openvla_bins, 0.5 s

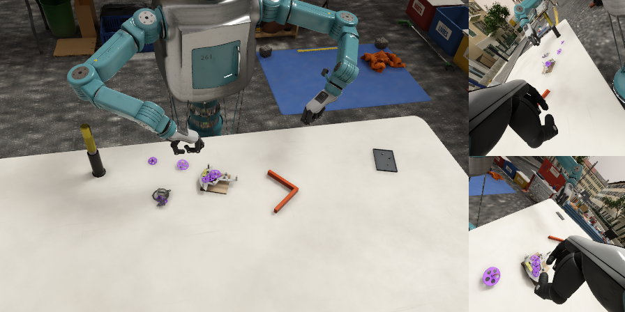R -156 -7 1352, -3 69 73, 99 -9 12, 10, tips 17 29 107, 18 65 108, 6 43 74. L 285 -123 1483, -4 69 72, 79 -42 45, 4, tips 18 -33 106, 18 -61 108, 7 -43 74. Base. Camera 1876, 4 -69 -72

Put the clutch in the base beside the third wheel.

128 128 128 128 128 128 26 128 128 128 128 128 128 128 128 128 128 128 128 128 128 128 11 128 128 128 128 128 128 128 128 128 147 215 90
